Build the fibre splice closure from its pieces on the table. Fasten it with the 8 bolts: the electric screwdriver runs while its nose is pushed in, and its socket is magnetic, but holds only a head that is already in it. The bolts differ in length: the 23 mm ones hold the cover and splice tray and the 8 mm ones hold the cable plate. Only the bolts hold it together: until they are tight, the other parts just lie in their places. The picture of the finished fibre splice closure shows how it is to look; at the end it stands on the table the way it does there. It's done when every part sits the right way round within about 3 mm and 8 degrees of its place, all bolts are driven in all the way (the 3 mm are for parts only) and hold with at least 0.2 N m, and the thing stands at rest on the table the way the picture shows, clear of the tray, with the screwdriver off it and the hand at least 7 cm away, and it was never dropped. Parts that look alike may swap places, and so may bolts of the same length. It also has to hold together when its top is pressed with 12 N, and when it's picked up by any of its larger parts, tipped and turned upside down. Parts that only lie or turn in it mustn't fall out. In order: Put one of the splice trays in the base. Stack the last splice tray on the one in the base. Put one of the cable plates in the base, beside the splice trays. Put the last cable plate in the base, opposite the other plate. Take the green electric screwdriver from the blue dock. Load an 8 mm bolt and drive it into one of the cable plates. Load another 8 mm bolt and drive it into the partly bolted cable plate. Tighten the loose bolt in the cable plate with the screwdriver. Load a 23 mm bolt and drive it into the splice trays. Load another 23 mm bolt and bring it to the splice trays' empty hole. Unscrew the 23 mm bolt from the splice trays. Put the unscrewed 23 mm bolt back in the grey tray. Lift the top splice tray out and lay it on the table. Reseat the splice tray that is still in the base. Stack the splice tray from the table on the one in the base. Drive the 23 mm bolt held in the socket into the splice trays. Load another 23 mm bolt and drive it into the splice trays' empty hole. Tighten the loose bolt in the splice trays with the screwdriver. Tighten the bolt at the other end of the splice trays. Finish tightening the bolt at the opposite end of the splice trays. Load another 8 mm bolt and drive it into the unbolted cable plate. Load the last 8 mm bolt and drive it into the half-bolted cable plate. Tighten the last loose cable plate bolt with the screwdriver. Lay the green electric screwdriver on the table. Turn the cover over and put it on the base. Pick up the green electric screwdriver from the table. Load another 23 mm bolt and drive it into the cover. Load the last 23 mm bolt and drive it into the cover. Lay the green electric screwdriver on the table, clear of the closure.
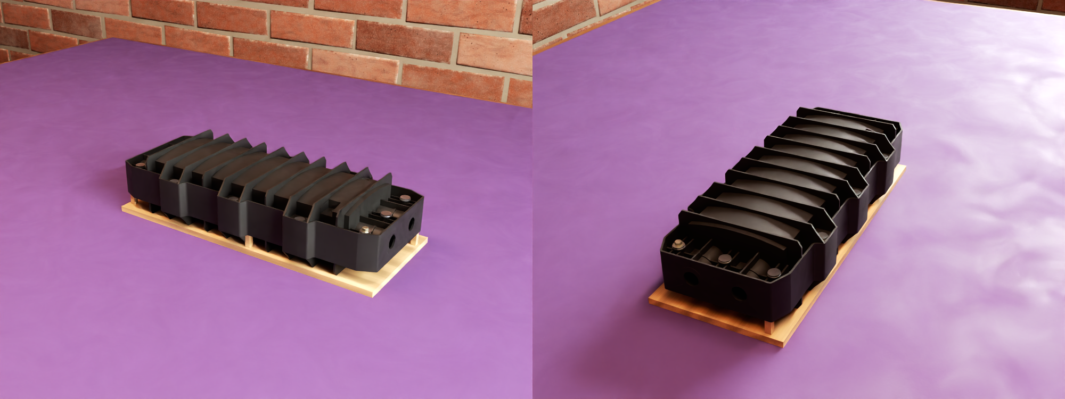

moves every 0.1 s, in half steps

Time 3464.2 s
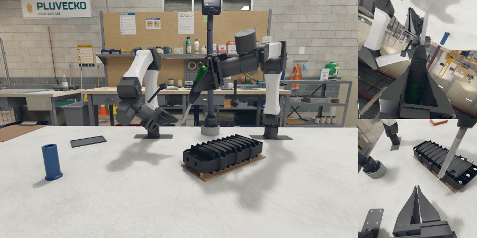C513 R501540443583556503516481403003 L514508414405526517490527404035

R496522524401418546500 L496534398459454435500
R490522516403418544500 L489518430457462437500
R486520508403418542500 L481498468459474447500
R482514500403418540500 L476480496467486465500
R480508492403418540500 L472466507472496483500
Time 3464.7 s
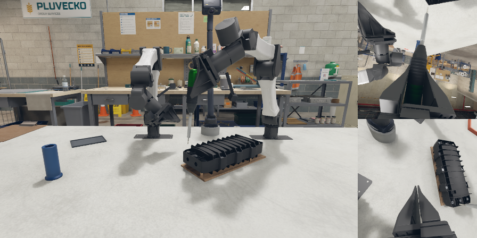C513 R502542449566575505562449440003 L510512402417555491515506401035

R478500480403418540500 L474460502478500498500
R477494472403418540500 L480460492482502506500
R477486464403418538500 L482462486486502510500
R477478458403418538500
R479466450403420538500
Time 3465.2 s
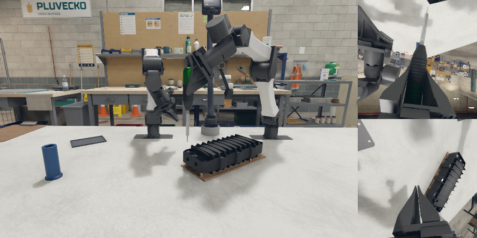C513 R501542449551586493586449502003 L508511404420558489515502401035

R483456442401420538500
R487444432399422538500
R491440424397422540500
R496454414403422544500
R498474404411422550500
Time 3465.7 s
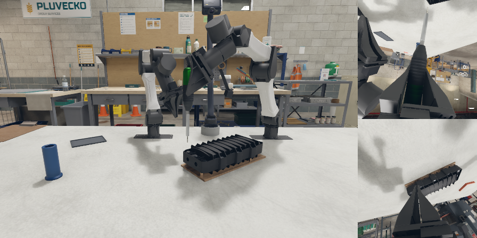C513 R500536443542586471578482560003 L508511404420559489515502401035

R504492390417424559500
R512500378419424563500
R522512374423424569500
R530520379427424575500
R536524389431426579500
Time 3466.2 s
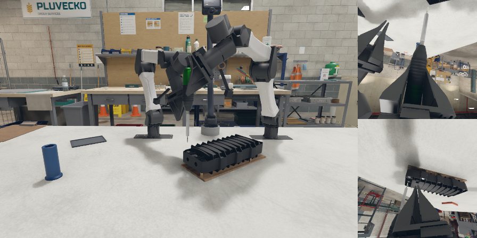C513 R504536428532582453541533585003 L508511404420559489515502401035

R544518399433428581500
R552508409433430581500
R559500419433430581500
R565498433435432581500
R569498445434434583500
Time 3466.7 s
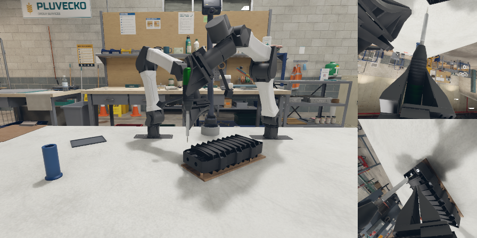C513 R514541416521576438483565574003 L508511404420559489515502401035

R571502461439440579500
R572506477445444575500
R566514489453454563500
R558524499463464547500 L486458486486502514500
R538532503475476532500 L486432488480500520500
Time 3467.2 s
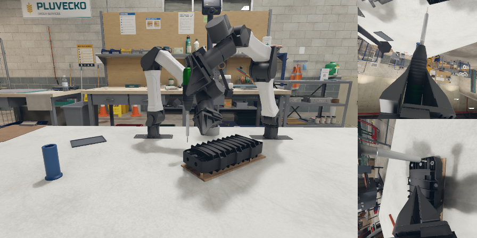C513 R527545414516565426436564543003 L508511404420559489515502401035

R520538504486488520500 L488406490474500526500
R506536504494496510500 L486402488471500529500
R500532502 L484406484469500531500
R498530502 L486420486
R496528502 L492428490
